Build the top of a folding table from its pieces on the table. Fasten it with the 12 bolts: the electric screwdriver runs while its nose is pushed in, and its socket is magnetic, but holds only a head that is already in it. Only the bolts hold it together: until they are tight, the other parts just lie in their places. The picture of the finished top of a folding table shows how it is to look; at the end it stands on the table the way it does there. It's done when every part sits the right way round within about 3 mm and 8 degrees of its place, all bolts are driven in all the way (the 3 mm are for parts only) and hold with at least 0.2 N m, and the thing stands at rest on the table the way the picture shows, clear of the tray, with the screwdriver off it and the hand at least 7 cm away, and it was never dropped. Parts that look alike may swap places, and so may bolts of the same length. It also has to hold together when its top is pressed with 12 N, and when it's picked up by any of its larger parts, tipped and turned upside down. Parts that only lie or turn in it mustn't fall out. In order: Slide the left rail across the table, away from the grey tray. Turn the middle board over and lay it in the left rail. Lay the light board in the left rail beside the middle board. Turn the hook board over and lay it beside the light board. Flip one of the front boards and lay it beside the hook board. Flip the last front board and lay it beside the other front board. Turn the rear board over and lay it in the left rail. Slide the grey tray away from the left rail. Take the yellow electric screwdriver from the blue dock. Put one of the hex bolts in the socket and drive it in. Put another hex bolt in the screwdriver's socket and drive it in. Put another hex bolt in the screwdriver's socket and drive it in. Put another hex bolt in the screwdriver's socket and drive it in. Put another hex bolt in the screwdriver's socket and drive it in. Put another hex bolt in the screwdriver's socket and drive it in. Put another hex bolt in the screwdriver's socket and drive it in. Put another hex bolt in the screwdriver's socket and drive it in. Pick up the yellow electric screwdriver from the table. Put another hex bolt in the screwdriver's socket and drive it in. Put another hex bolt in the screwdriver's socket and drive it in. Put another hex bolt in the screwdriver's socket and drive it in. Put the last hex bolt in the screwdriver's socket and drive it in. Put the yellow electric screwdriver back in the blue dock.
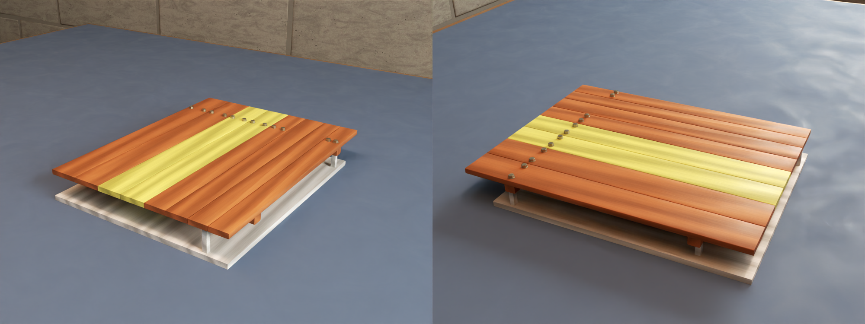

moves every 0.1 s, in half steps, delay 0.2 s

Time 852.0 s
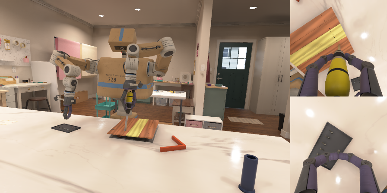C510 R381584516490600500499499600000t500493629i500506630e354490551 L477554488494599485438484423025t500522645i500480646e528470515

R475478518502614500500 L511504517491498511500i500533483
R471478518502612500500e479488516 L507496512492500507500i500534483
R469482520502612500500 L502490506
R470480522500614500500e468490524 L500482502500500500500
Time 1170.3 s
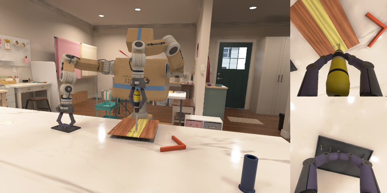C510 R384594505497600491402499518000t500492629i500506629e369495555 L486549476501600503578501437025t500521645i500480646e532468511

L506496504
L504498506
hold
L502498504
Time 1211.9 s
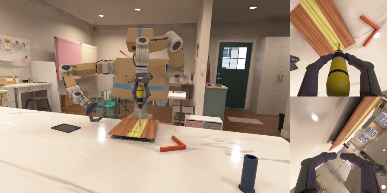C510 R436574498578541453561435546006t500488630i500511630e357513571 L491543475501600501577500437025t500521645i500480646e536462514

R446500500451444568500
R446502502453440566500e505462488
R448502502457438565500 Le494508502
R446500502459436563500e511464481
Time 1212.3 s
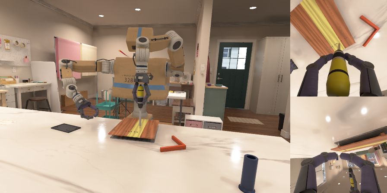C510 R425574499570561463553490584006t500488630i500511630e356503572 L491543475501600501577500437025t500521645i500480646e537461513

R446496500461432563500e513472481 Le496498498
R444504504467430563500
R442504502473428562500e520472472
R442500498476424560500
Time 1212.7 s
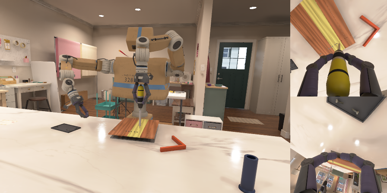C510 R414576500554579472502532595006t500488630i500511630e358496570 L491544475501600501578500437025t500521645i500480646e537461513

R444508502482424559500e527478462
R448514502486422557500e531490460
R452526502494418555500e536502451
R456536501500422552500
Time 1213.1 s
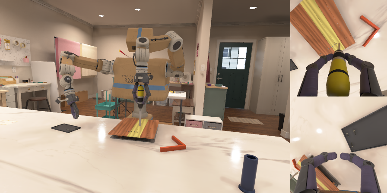C510 R401578501529594480439534572006t500488630i500511630e362490565 L491543475501600501578500437025t500521645i500480646e537461514

R468536498501432544500e540510449
R478536500503448534500
R488528501504464524500
R494520502503478514500
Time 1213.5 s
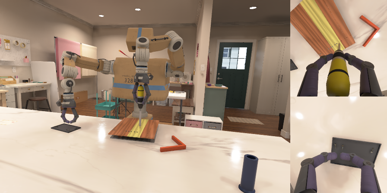C510 R391587503505599489404508528006t500488630i500511630e369490556 L491543475501600501578500437025t500521645i500480646e537461513

R500508502
hold
hold
hold
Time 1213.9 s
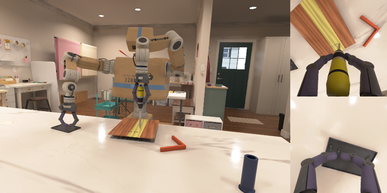C510 R389591503498600491401499515006t500488630i500511630e372492552 L491544475501600501577500437025t500521645i500480646e537461513

hold
hold
hold
hold
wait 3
